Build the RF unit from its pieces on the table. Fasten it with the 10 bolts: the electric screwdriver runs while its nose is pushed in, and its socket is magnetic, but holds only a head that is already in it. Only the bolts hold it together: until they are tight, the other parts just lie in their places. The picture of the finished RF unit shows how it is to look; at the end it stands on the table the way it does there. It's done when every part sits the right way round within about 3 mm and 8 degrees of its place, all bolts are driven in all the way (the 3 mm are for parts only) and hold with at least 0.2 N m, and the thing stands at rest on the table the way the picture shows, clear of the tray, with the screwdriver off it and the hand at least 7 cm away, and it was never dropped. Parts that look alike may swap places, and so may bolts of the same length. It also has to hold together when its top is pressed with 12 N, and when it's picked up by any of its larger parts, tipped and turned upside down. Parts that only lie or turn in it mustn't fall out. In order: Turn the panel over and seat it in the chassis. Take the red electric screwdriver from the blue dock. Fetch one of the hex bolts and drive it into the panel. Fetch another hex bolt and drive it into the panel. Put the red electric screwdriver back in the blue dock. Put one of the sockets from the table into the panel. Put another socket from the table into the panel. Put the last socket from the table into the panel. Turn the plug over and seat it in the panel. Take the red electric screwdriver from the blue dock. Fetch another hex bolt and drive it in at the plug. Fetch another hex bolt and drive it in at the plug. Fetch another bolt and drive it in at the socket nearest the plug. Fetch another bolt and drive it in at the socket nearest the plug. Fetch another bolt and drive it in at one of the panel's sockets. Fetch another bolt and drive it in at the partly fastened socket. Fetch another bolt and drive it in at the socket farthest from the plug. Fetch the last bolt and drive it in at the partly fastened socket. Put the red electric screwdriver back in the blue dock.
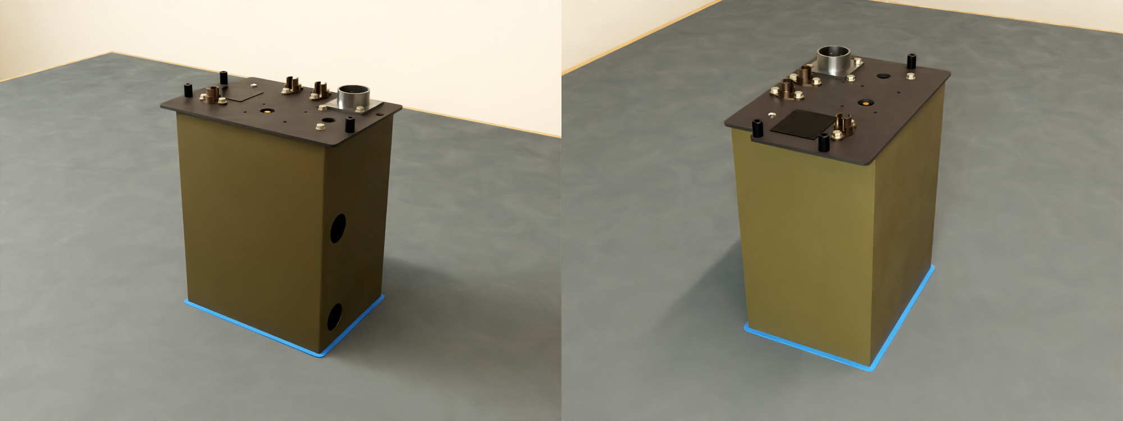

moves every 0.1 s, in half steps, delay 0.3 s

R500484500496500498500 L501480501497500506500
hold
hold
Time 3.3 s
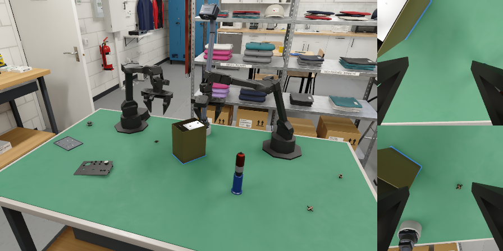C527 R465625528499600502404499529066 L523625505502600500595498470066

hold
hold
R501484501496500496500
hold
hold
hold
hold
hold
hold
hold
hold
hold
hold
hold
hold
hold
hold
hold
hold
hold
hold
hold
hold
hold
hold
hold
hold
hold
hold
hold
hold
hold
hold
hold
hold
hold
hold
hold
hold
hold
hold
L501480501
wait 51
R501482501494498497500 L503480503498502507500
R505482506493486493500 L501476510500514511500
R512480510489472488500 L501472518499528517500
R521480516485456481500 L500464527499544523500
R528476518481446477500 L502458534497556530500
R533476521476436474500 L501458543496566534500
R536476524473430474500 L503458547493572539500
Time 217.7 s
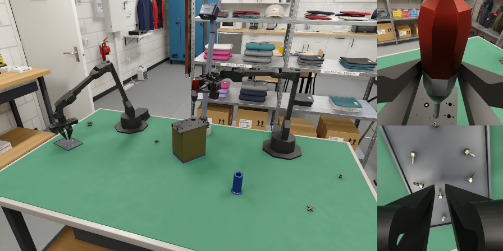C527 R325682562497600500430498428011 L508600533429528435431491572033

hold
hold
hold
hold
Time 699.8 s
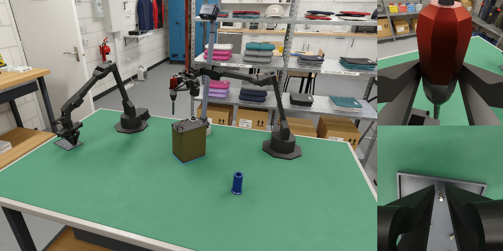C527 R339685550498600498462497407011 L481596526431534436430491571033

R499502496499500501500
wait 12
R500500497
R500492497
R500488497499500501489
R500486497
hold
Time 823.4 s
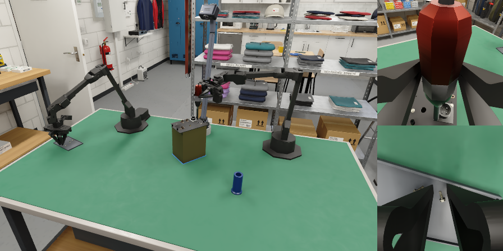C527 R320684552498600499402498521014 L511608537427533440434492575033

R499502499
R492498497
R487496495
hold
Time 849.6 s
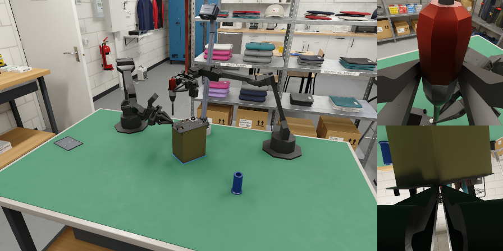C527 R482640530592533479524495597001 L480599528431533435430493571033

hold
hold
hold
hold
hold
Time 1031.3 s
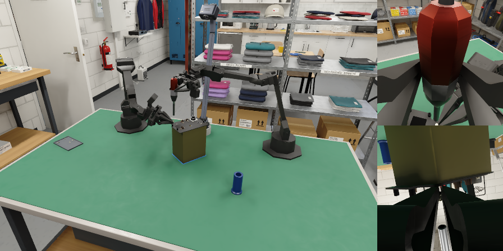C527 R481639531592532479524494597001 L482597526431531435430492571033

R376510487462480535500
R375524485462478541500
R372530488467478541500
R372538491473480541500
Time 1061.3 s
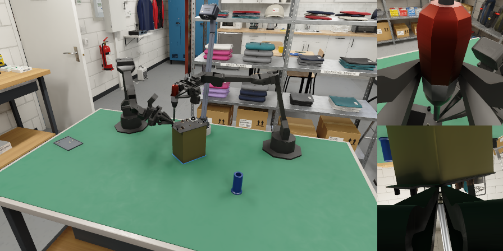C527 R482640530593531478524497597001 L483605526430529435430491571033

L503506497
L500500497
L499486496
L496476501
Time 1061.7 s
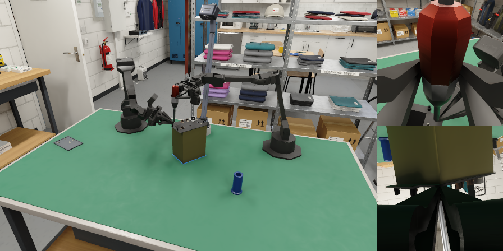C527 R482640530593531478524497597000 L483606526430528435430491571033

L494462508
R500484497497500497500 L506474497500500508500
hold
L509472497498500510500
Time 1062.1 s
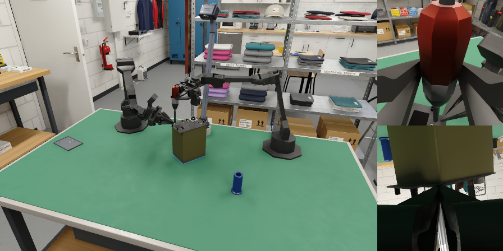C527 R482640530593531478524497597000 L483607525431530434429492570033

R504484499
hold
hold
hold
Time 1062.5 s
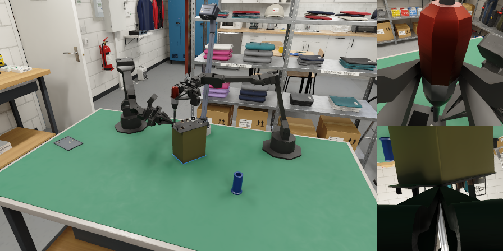C527 R482640530592531477525497597000 L483607524431529434429492570033

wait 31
R500474497494500497500 L506466497
R490448495492500494500 L502446493501500504500
R477430496490502493514 L499430490501500501500
R462428500490502493509 L498418489
R455440504 L501420486
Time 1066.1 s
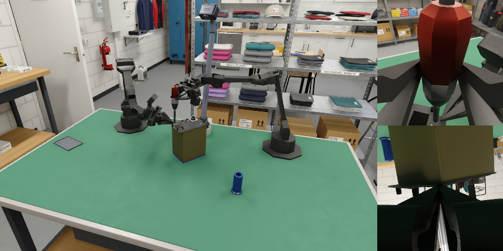C527 R482640530593531478525497597000 L483606524431529434429492570033

R457454507494502497500
R467464509
R480472508 L503456492500500508500
hold
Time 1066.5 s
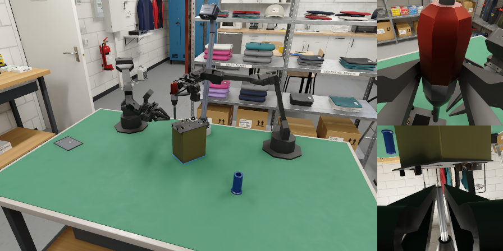C527 R477633530593528476525498597008 L482601524432532434429494571033

hold
hold
hold
hold
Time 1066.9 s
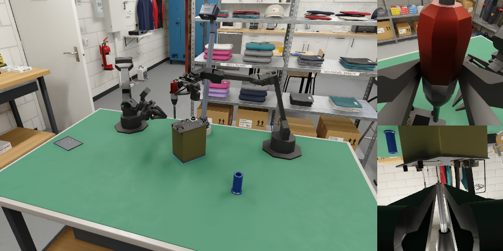C527 R474632531593529476525498597008 L482601524432532435430494571033

hold
hold
hold
hold
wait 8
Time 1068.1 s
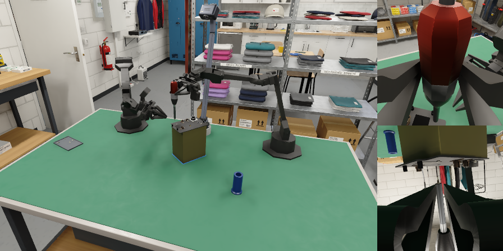C527 R474632531593529476525498597008 L482601524432532435430493571033

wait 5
R493482495 L509452495500500511500
R481486482491502503500 L522436506504500516500
R463494466490506510500 L537422523512500522500
R440508450488510517500 L552414542522500529500
R419522439488512522500 L563412559526502531500
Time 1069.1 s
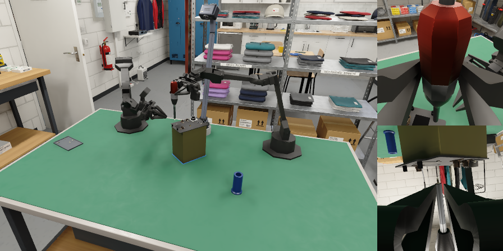C527 R473632531593529477525498597008 L482601524432532435430493571033

R400534437489514526500 L563426567512508519500
R389538436490514531500 L557444564495512507500
R382538440493514531500 L550458551482514498500
R378538445493514531500 L545464537476512498500
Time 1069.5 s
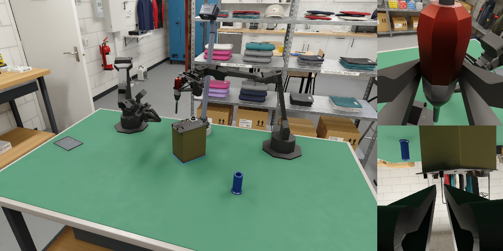C527 R464636525589536472529504596008 L487596530429533437430480568033

R373536451495514532500 L537466520482508501500
R370536460496514531500 L531468507
R368532467497512532500 L526470495494502508500
R368532472499512531503 L522470488495500510500
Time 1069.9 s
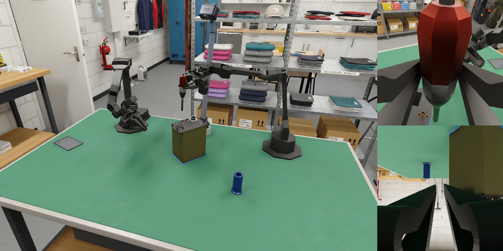C527 R446644517579550465535510593008 L493597538427533440434489574033

R366532479500512530500 L519470485
R365532486500512530500 L518466484498498510500
R363530494503512530500 L516460485500498511500
R361528498503512530500
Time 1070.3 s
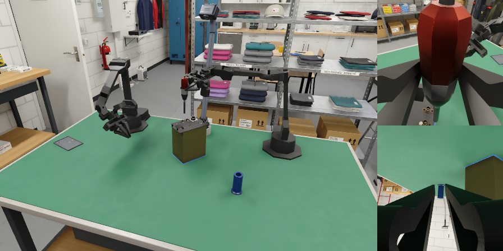C527 R426651513567563461539515591011 L494601539427532439434493575033

R363526505505512528500 L515452486
R361526512506512527500
R361524517506512527500
R359522524507512529500
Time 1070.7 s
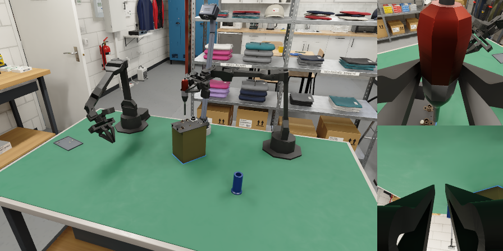C527 R406658513554574460542518589011 L495602538427532439434493575033

R360520532509512527500
R361518536510512526500
R365518543510510526500
R369516548512510524500
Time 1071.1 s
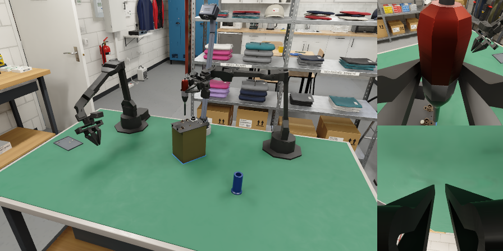C527 R385664517541583461545519587011 L495602538428532439434493575033

R373516555512510524500
R373514560515510525500
R376514566515510525500
R376510572516510523500
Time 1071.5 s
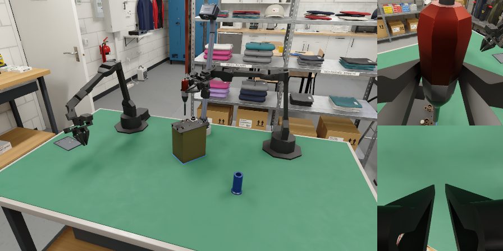C527 R365669525528590466548518586011 L495602538428532439434493575033

R380508576515510522500
R384508581516510520500
R386508586518510519500
R390508591518510519500
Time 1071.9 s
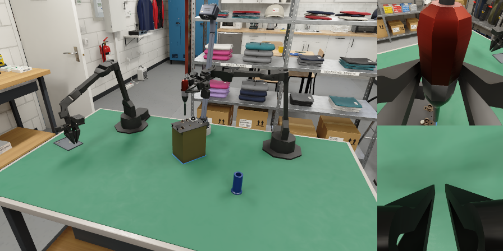C527 R347673536516595474551515585011 L495602538428532439434493575033

R395504595518510519500
R402502597519510518500
R413498592518508516500
R425498584516508515500
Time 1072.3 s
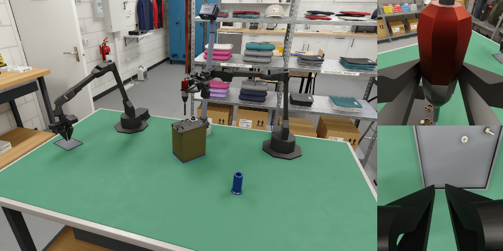C527 R331676550507598484555510583011 L495602538428532439434493575033

R438500571512506513500
R450506558510504510500
R467516538505504506500
R485522522503502503500
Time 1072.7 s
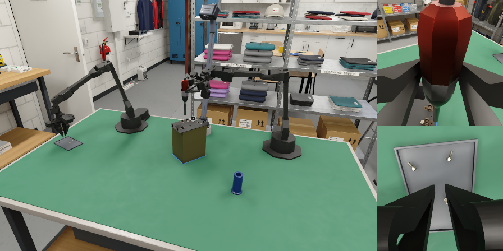C527 R319678565500600494558505581011 L495602538428532439434493575033

R493516510
hold
hold
hold
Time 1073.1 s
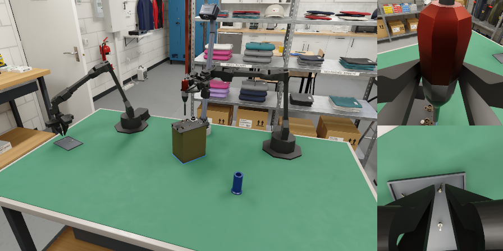C527 R315681571498600498560503580011 L495602538428532439434493575033

hold
hold
hold
hold
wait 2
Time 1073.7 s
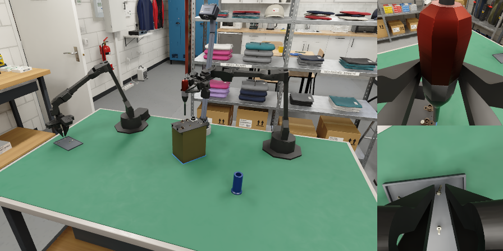C527 R315682571498600498560503580011 L495602538428532439434493575033

hold
hold
hold
hold
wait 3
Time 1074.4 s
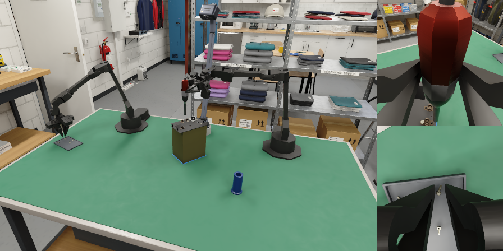C527 R315682571498600498560503580011 L495602538428532439434493575033

hold
hold
hold
hold
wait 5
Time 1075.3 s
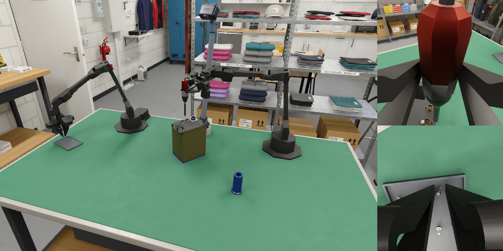C527 R315683571498600498560503580011 L495602538428532439434493575033

L513452488
L515456486
L516460485
L518460484
L516460482
L516460482
L515460484
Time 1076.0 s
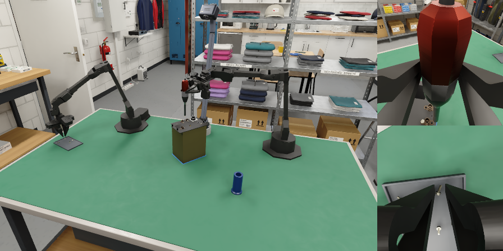C527 R315683572498600498560503580011 L495603538428532439434493575033

L515460486
L515458489
L514458492
L514458492
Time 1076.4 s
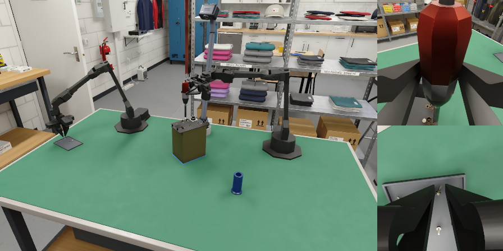C527 R315683572498600498560503580011 L496605537428532439434493575033

L516462491
L512458489
L509454489
L509450489
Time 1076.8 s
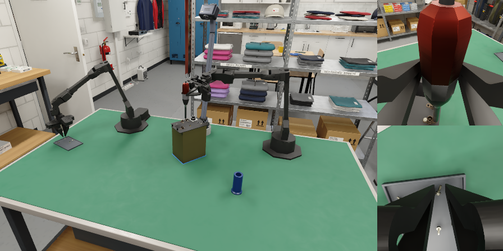C527 R315683572498600498560503580011 L496606537428532439434493575033

L509448489
L512452492
L513460499
L514462498
L514464495
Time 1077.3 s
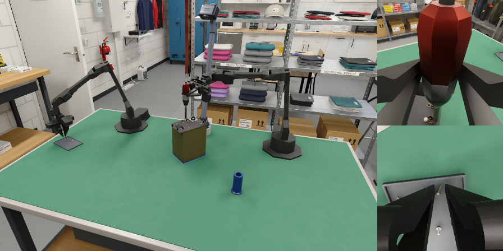C527 R315683572498600498560503580011 L496607536428532439434493575033

L512462495
hold
hold
hold
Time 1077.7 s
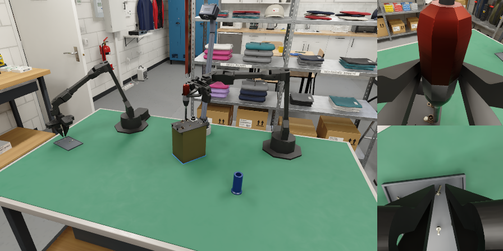C527 R315683572498600498560503580011 L496608536428532439434492574033

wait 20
L511468498
L514482503
L515496508
L514510509
L510514510
hold
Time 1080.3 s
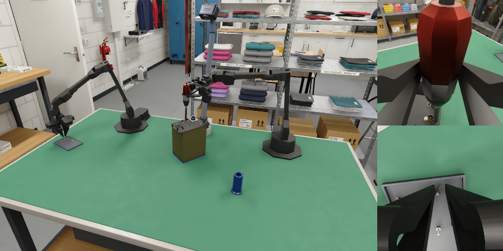C527 R315683572498600498560503580011 L497607536427531439434492574033

L504508507
L503506506
hold
hold
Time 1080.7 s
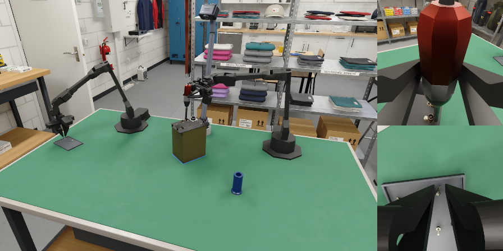C527 R315683572498600498560503580011 L498608537427527438434490574033

hold
hold
hold
hold
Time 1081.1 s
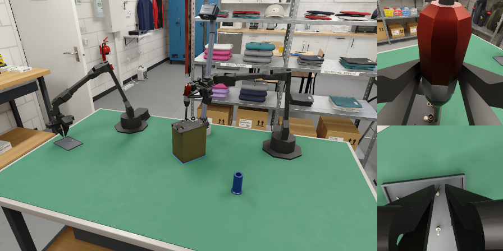C527 R315683572498600498560503580011 L498608537426527438434490574033

hold
L503506506
hold
hold
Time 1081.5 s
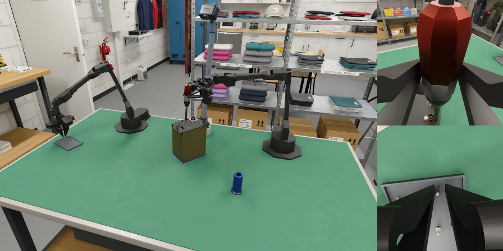C527 R315683572498600498560503580011 L498608537426527438434490574033

hold
R494492500 L503506506
hold
L501508507
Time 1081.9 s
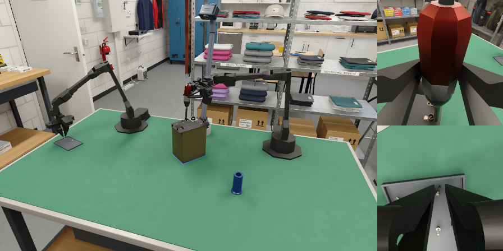C527 R315683572498600498560503580011 L498608537426527438434490574033

hold
L500510508
L501508507
hold
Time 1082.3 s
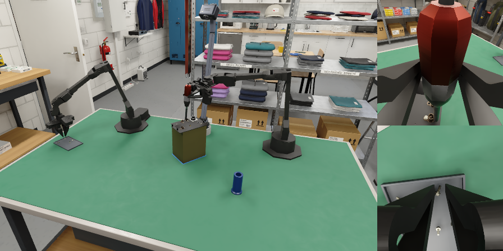C527 R315683572498600498560503580011 L498608537426527438434490574033

L501506507
hold
hold
hold
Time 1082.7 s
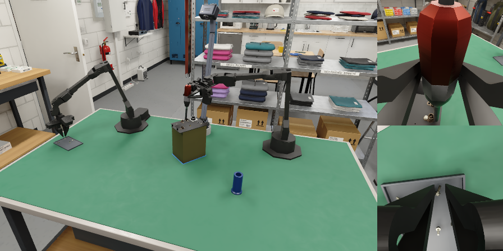C527 R315683572498600498560503580011 L498608537426527438434490574033

L501506507
L500508508
hold
hold
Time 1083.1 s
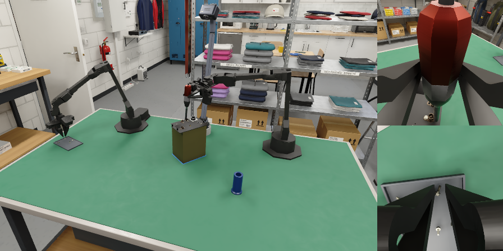C527 R315683572498600498560503580011 L498609537426528438434490574033

hold
hold
hold
L501506507
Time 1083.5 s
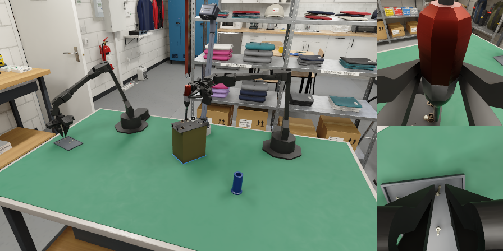C527 R315683572498600498560503580011 L498609537427528438434490574033

hold
hold
hold
hold
